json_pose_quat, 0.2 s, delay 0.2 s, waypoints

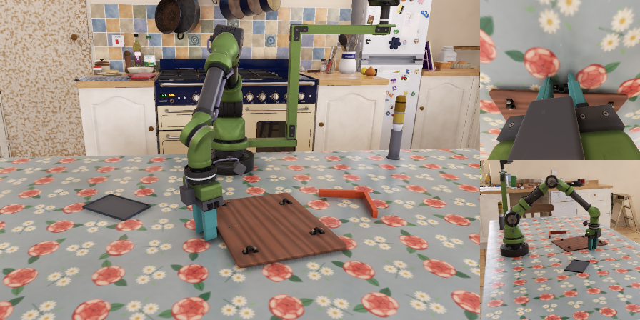R 472 -83 15, -3 6 -100, -89 -46 0, 32. Camera 1259 -83 433, -95 9 -31, 9 100 1
{"arm": {"position": [0.472, -0.083, 0.015], "rotation": [0.018, -0.853, 0.522, 0.027], "gripper": 0.032}}

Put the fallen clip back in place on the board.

{"arm": {"position": [0.481, -0.108, 0.015], "rotation": [0.016, -0.853, 0.521, 0.029], "gripper": 0.022}}
